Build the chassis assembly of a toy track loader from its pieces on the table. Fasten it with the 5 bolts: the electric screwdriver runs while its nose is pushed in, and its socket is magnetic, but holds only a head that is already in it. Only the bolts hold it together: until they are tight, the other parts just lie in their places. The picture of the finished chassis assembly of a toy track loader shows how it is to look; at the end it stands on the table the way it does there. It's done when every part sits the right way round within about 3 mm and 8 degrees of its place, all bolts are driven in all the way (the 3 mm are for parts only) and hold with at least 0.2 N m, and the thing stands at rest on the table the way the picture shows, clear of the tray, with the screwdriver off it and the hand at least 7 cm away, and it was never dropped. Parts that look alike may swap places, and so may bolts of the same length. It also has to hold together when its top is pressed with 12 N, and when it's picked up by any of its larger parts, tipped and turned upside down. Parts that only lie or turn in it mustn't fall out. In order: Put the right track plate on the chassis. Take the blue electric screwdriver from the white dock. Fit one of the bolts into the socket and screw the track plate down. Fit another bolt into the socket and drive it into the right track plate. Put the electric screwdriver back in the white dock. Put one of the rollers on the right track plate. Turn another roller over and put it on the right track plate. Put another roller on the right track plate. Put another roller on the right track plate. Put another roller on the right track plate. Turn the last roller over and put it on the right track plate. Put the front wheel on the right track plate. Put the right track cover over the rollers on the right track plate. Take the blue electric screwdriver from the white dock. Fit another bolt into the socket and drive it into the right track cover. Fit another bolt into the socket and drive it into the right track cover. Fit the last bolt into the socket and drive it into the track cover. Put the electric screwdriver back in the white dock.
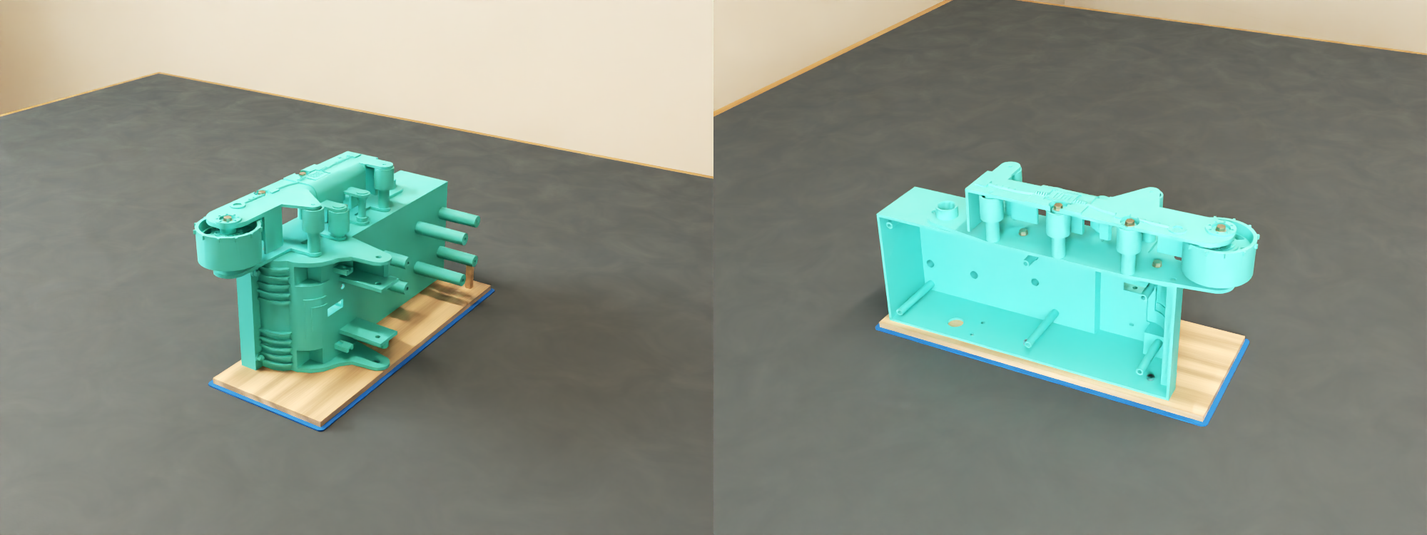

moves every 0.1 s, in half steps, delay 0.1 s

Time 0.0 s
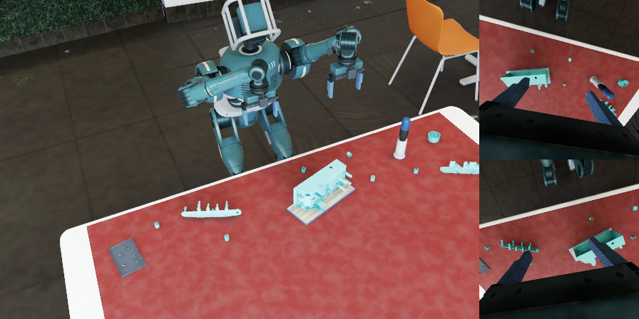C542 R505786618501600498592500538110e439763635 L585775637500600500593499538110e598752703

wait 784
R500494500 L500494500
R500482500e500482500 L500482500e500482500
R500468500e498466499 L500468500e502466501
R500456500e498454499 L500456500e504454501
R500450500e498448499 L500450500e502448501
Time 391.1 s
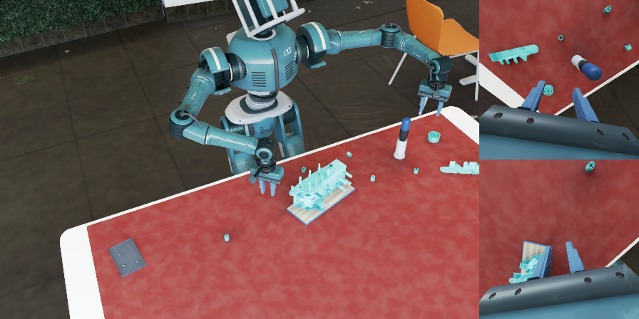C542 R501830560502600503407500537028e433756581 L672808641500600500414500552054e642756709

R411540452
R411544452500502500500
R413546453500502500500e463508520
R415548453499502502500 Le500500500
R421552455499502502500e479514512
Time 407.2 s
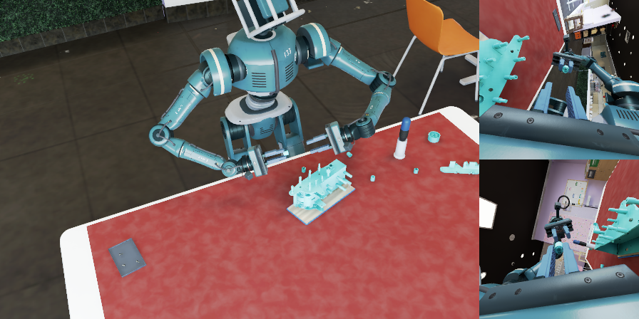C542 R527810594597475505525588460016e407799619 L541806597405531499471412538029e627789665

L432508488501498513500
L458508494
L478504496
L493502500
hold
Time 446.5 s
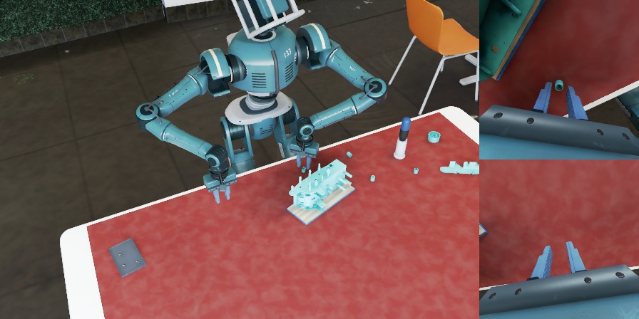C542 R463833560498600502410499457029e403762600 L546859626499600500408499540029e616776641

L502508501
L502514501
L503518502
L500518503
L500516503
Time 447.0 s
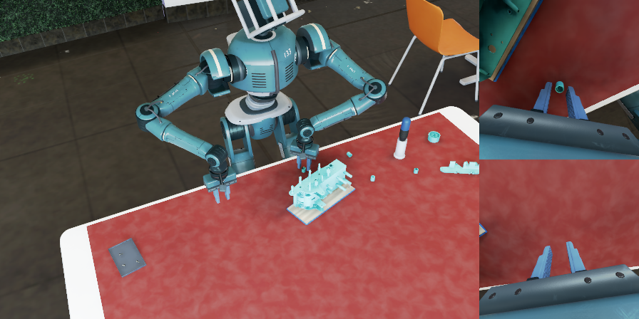C542 R463833560498600502410499457029e403762600 L547862626499600500408499540029e616778641

L500510500
L500506497
hold
L500500500
L500498500500500500471
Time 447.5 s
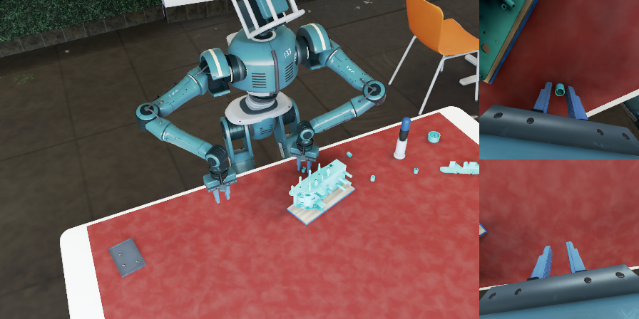C542 R463833560498600502410499457029e403762600 L547865626499600500408499540029e615779641

L500500500
L500500500
hold
hold
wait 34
L499494502
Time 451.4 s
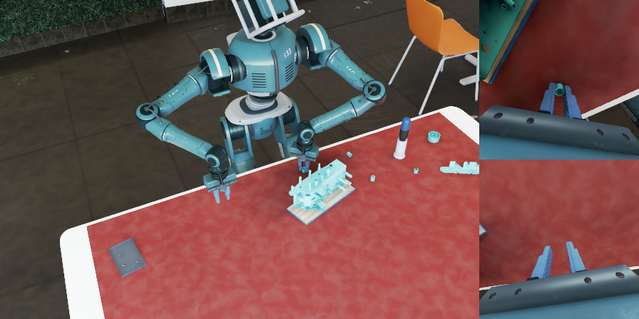C542 R463833560498600502410499457029e403762600 L547865626499600500408499540016e615779641

L499486502
L498470493
L496456485500500497500
L493438472499498494500
L488424459498498493500e482452470
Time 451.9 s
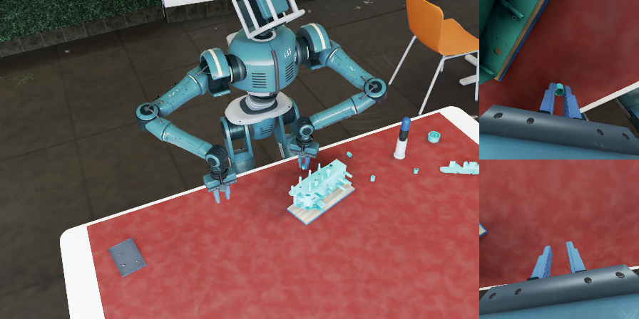C542 R463833560498600502410499457029e403762600 L546855623501600499408501540016e615774639

L486418448497496490500
L486418438497496490500
L485424429497496490500
L484428424495496489500
L483434418495496489500
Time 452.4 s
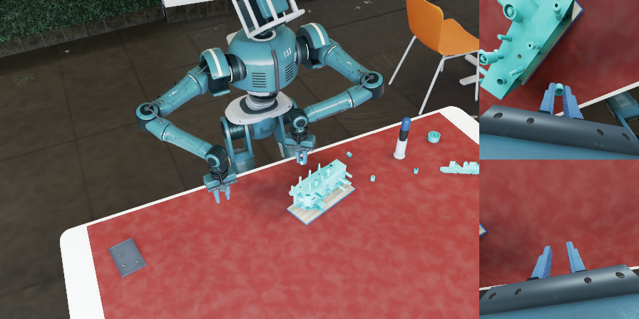C542 R463833560498600502410499457029e403761600 L542834607510599496407510536016e607761630

L484440414494498491500
L485456415494498491500
L486472421496496492500
L489492437496498495500
L490508456496498495500
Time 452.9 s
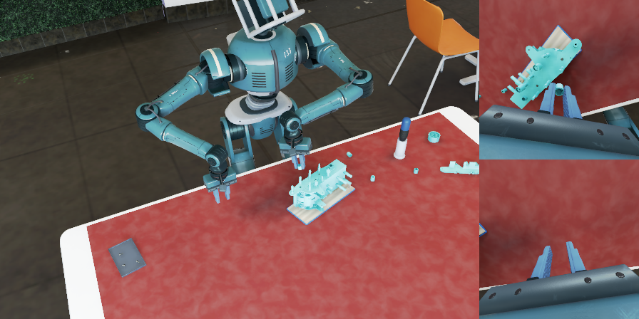C542 R463833560498600502410499457029e403761600 L539824586517598494408518533016e595756623

L495518476
L497516490
L501512498
L502508501
hold
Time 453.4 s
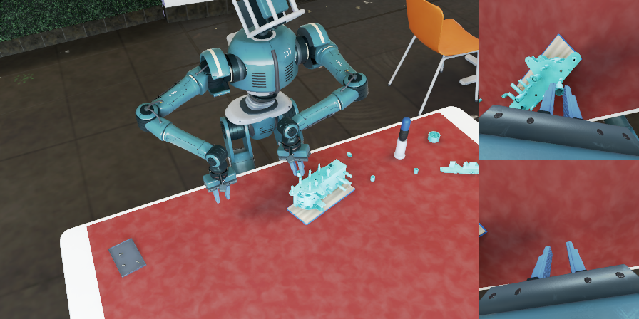C542 R463833560498600502410499457029e403761600 L538828583519598493408520533016e592757622

L500502500
L500502500
hold
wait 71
L503502500
L503504500
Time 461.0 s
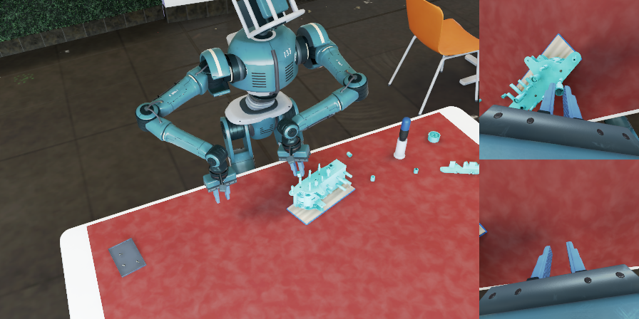C542 R463833560498600502410499457029e403761600 L538828583519598493408520533016e592758622

L503506500
L500506500
L500506500
L500506500
hold
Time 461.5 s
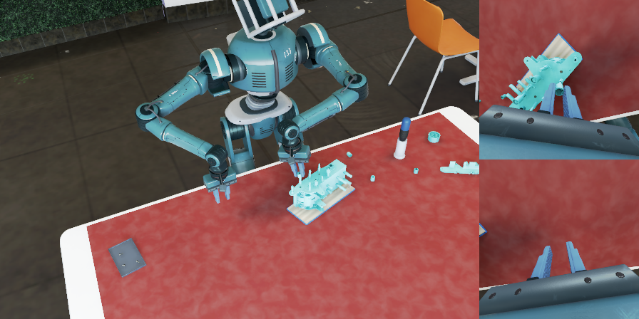C542 R463833560498600502410499457029e403761600 L538829583519598493408520533016e592758623

L501504498
L503504500499500502500
L503504500499500504500
L504504501502500507500
L504502501505500511500
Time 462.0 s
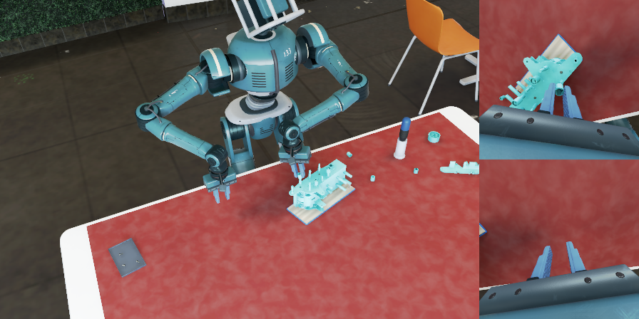C542 R463833560498600502410499457029e403761600 L539830583517598492407519533016e593759623

L506502499505500514500
L504502498507500515500
L503502500507500515500
L503502500505500516500
L503502500505500511500
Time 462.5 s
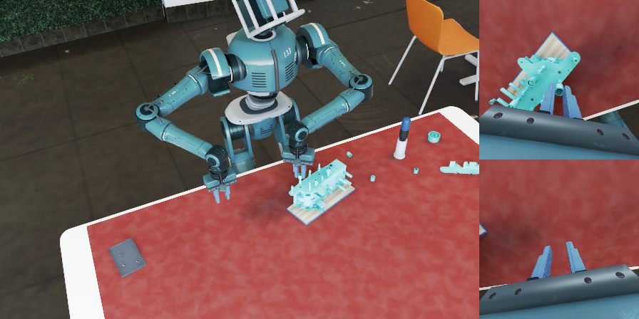C542 R463833560498600502410499457029e403761600 L539831583504600497406505534016e598761625

L502502501
L502506501
L502510501500500500500
L502510501
L500510500
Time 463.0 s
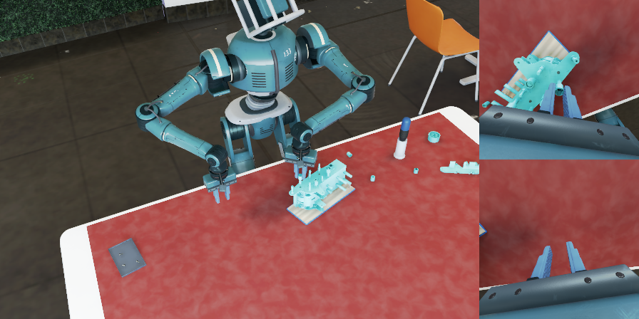C542 R463833560498600502410499457029e403761600 L539832583499600499406499534016e600763626

L500510500
L500510500
L500508500
hold
hold
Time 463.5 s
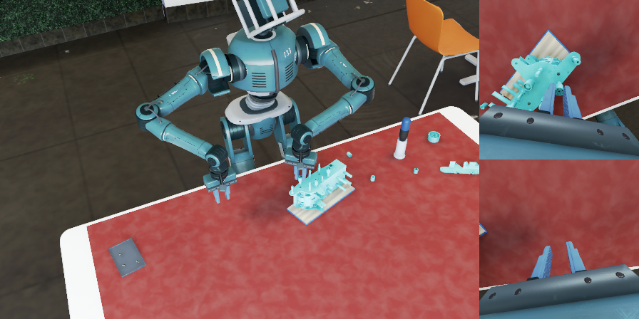C542 R463833560498600502410499457029e403761600 L539834583499600499406499534016e599764626

hold
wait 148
L500504500500500500515
L500504500500500500511
hold
hold
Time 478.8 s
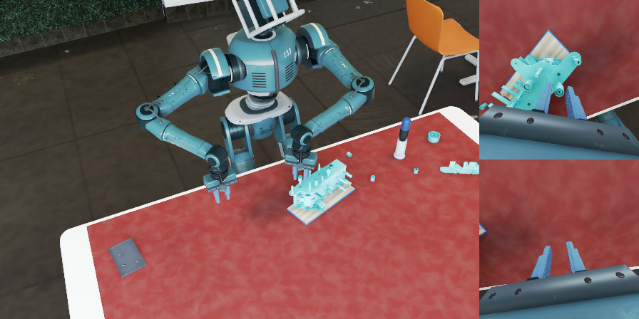C542 R463833560498600502410499457029e403761600 L539834583499600499406499534027e599764626

L499498502
L499494502
L500486500
L503474502
L508462506502498501500
L523462519506492502500
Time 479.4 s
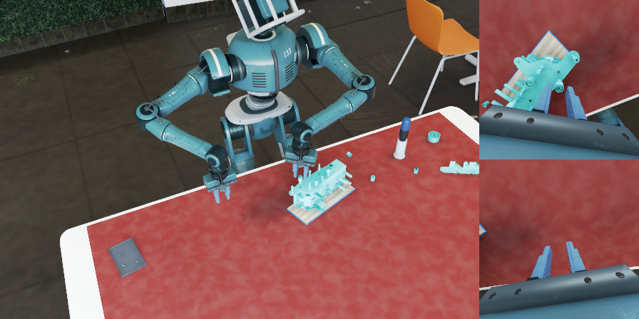C542 R463833560498600502410499457029e403761600 L539830583499600499406499533027e600763626

L542468538510486503500
L564482554514480505500
L580494566518476506500e579494555
L587502571521474505500
L587506571521474505504
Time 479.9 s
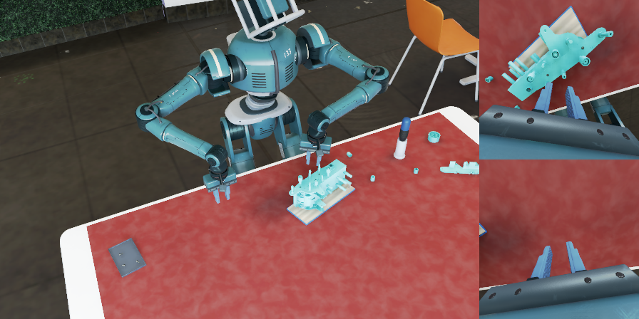C542 R463833560498600502410499457029e403762600 L556825598494599511401492515027e618759638

L587512571524474505500
L585520570525474503500
L582530570523474502500
L580536571522474501500
L577544571523474499500
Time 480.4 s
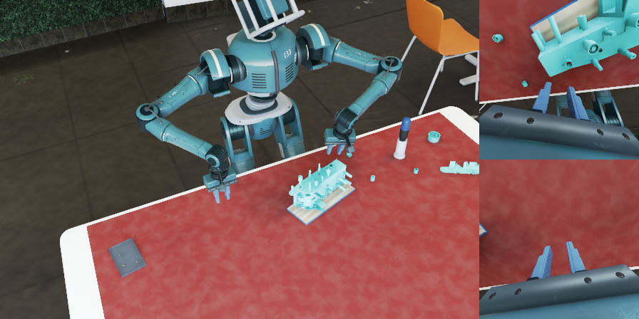C542 R463833560498600502410500457029e403762600 L576830615486595526401488491031e631762654

L571550572526474499503e528510563
L566558573526476499500
L562564570524476498495
L554572569522478497500
L546572563521480495500
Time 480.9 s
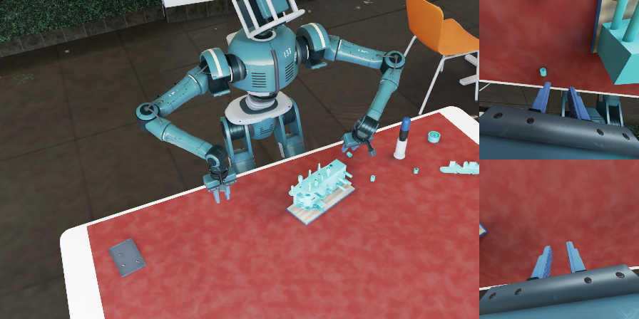C542 R463833560498600502410499457029e403761600 L594844634479588543406494466030e638766670

L530568554518484496500
L515560543512488497500
L504542528
L499522514
L498508506500500500500
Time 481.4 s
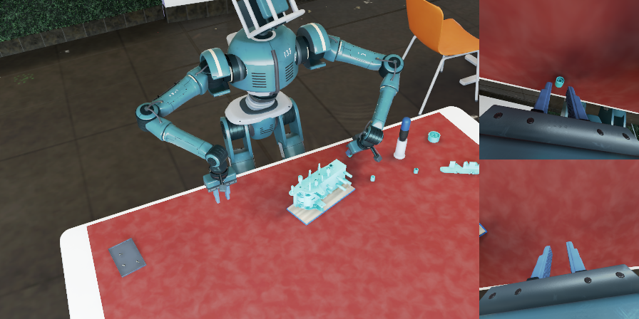C542 R463833560498600502410499457029e403762600 L599859646476583550410500456029e638772676

hold
hold
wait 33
L500502500
L499506502
L498510503
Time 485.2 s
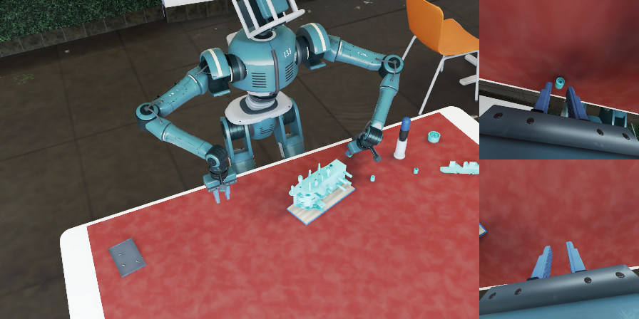C542 R463833560498600502410499457029e403762600 L599860646476583550410500456029e638773676

L498514506
L497516508
L494516508
L494512508
L496508505
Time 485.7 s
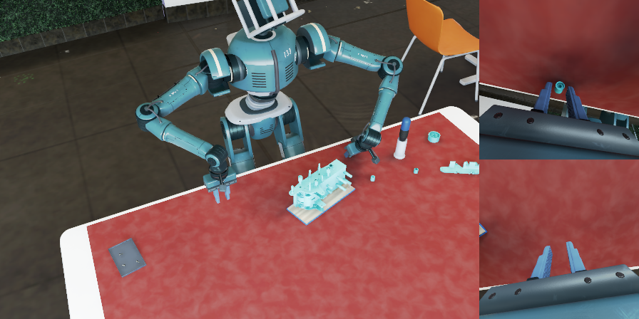C542 R463833560498600502410499457029e403762600 L598864648476583550410500456029e637775676

hold
hold
L500500500500500500471
hold
hold
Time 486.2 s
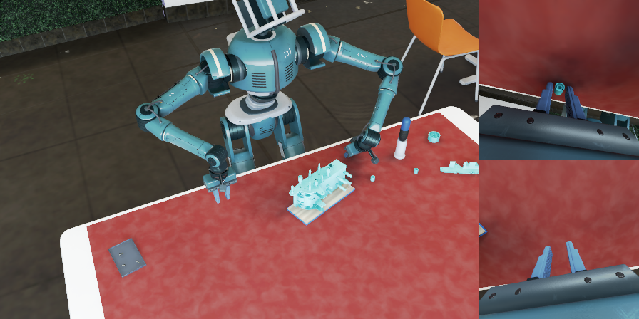C542 R463833560498600502410499457029e403762600 L597864648476583550410500456020e637775676

hold
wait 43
L500496500
L500490500
L497478498495502504500
L493466490491506509500
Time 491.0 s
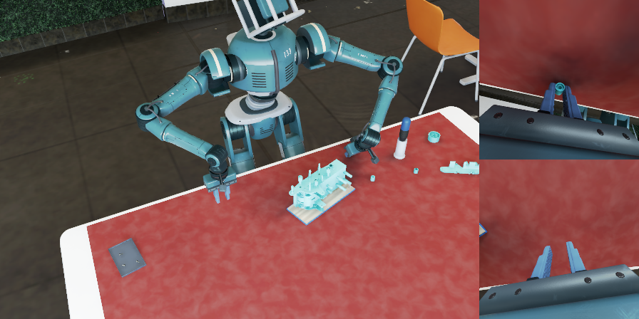C542 R463833560498600502410499457029e403762600 L597863648476583550410500456016e638774676

L484454481481512516500
L475448469471518526500
L470446463462522532500
L465444457455526534500
L458444452449528532500e509478529
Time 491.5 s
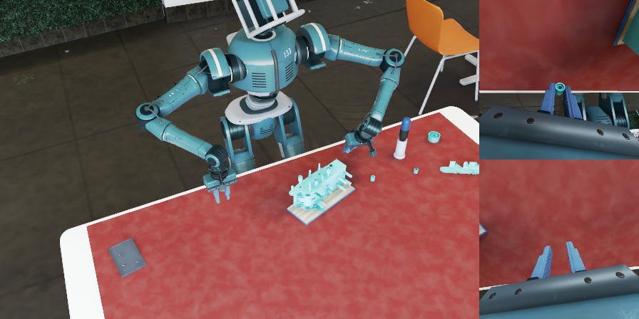C542 R463833560498600502410499457029e403762600 L591850641465587533407472474016e641768685

L458448449449528529500
L456452448447528525500
L456452448445528521500
L455454447443526517500
L453454443441526516500
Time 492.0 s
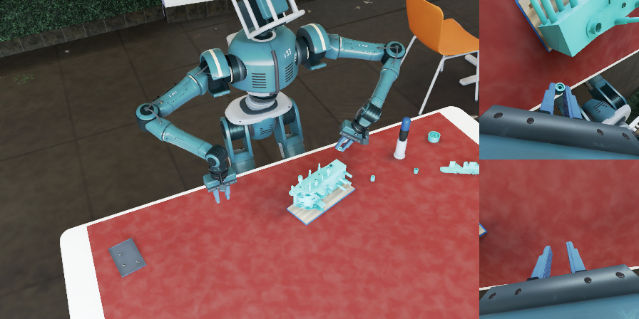C542 R463833560498600502410499457029e403762600 L580837627449586502416450518016e642766690

L450456439441526513500
L450456439440524511500
L452460440439522505500
L452464440437520501500
L453474443438518500500
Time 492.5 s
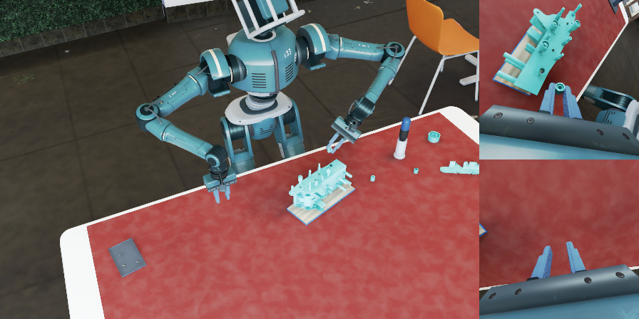C542 R463833560498600502410499457029e403762600 L568826612439575474428462558016e642767689

L457486446442516497500
L463500456452512497500e492518477
L474514468465508497500
L486520482480504497500
L496520492
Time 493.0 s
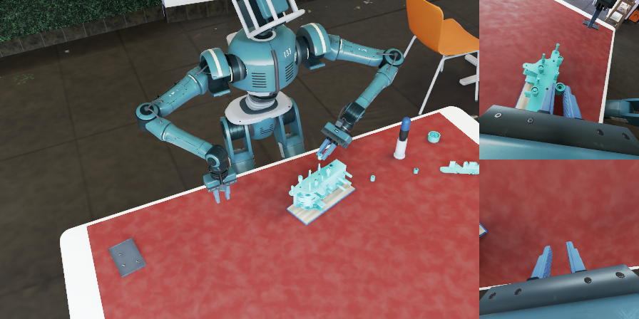C542 R463833560498600502410499457029e403761600 L558824599436558451437496577016e640772684

L502514497498500499500
L501508498
L501504498
L501504498
hold
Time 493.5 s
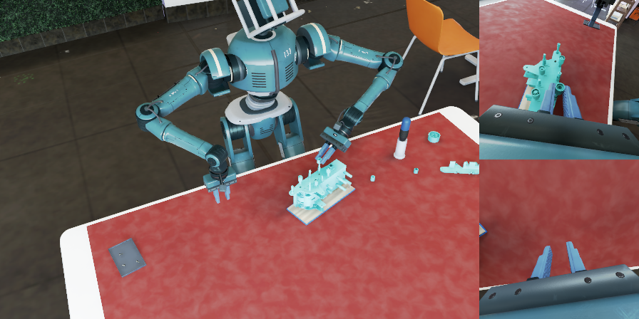C542 R463833560498600502410499457029e403761600 L557827598436557449437499578016e639774683

hold
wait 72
L500504500
L502506501
L502508501
L502508501
